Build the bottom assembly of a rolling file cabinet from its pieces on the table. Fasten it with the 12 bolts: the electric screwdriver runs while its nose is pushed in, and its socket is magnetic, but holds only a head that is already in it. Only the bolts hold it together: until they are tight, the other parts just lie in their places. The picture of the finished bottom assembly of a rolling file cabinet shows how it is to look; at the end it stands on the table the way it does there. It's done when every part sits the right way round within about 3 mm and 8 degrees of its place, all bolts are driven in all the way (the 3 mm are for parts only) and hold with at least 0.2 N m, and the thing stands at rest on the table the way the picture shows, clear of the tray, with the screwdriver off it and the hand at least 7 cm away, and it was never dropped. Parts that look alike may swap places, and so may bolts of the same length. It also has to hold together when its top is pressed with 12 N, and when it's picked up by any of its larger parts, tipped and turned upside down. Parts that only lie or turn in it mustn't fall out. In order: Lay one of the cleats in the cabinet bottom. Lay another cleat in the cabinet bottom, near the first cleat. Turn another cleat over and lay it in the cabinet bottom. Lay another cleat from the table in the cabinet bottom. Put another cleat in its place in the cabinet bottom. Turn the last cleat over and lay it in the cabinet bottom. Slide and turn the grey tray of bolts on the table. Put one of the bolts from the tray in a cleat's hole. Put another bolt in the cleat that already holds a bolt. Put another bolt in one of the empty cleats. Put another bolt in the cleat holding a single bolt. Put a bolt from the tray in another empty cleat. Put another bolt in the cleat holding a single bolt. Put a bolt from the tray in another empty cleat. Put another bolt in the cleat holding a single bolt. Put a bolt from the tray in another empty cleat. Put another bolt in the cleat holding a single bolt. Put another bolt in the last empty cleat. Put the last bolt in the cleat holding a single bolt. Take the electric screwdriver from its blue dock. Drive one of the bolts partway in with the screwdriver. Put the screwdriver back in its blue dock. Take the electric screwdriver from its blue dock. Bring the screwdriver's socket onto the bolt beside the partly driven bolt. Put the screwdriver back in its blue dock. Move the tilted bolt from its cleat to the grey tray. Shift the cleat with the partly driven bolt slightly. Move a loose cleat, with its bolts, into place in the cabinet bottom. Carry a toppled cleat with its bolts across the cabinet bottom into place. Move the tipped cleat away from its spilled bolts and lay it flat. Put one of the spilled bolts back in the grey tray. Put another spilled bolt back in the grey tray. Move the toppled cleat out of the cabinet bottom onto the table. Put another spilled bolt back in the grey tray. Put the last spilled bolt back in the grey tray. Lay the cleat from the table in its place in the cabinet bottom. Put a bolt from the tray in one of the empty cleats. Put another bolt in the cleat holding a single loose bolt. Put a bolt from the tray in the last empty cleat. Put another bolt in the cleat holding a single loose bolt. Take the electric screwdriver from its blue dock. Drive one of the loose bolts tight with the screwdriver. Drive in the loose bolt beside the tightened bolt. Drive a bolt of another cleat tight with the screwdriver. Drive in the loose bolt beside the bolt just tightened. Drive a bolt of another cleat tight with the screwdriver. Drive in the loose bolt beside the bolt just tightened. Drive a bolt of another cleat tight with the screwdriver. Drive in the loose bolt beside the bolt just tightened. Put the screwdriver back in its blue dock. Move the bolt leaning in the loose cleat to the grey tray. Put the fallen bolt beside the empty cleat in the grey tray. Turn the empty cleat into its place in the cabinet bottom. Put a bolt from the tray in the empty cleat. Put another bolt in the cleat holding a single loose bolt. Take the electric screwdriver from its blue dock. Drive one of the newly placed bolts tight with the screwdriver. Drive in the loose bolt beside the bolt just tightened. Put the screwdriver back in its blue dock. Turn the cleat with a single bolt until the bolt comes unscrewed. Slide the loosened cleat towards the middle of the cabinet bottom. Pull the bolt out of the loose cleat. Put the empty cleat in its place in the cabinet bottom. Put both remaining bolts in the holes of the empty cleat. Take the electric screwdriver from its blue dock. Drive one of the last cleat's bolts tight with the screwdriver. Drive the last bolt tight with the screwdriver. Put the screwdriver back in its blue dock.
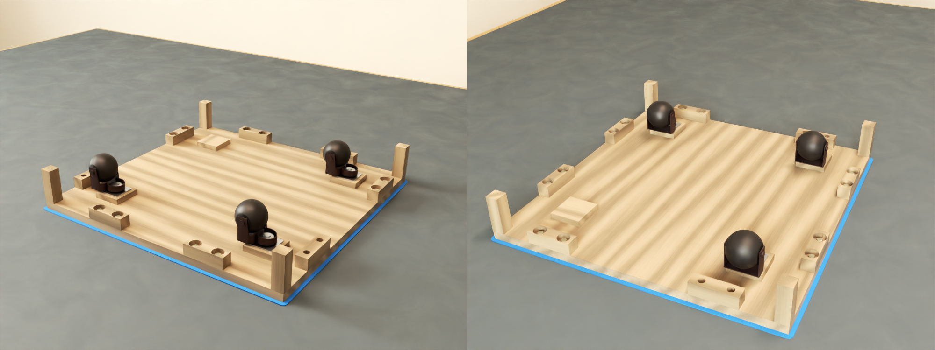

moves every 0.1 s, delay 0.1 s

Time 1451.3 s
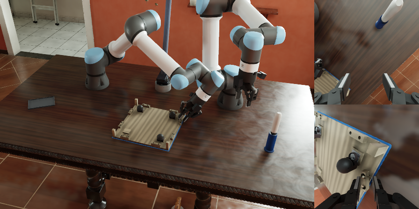C534 R535759600444583496583556506024 L595697547500600501542501409062

R498502500
hold
hold
R500500500
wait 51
R500500500500500500488
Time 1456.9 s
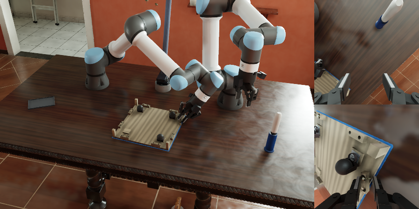C534 R535760600444583496583556506024 L595697547500600501542501409062

hold
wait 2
R499500500500500500493
hold
hold
R499500500500500500504
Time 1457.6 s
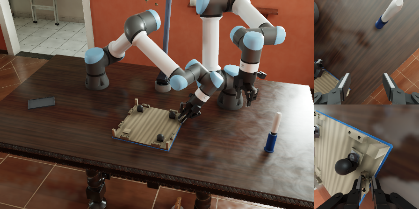C534 R535760600445583496583555506017 L595697547500600501542501409062

hold
hold
hold
hold
hold
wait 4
